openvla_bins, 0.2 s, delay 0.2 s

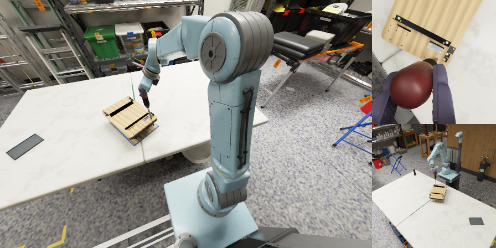R -200 -167 589, -53 50 68, 5 -79 61, 34. Base. Camera 654, 0 -62 -78

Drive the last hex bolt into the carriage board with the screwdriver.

128 128 128 128 128 128 91 128 128 128
